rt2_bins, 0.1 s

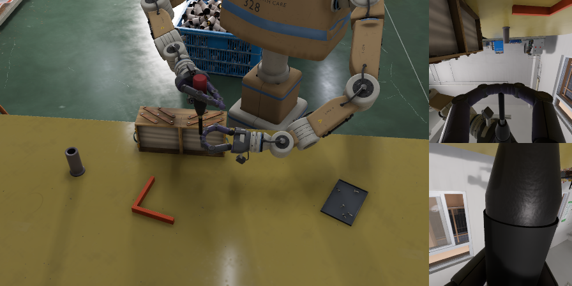R 608 109 1107, 55 84 1, -84 55 0, 0, tips 0 24 142, 0 31 157. L 562 48 933, 44 -90 -1, 90 44 0, 0, tips 0 8 130, 0 -6 130. Base. Camera 1282 576 1781, -60 -39 -70, -56 83 1

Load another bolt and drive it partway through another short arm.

0 128 128 128 127 128 130 255 128 128 128 128 128 128 128 128 128 128 128 128 255 128 128 128 128 128 128 128 128 128
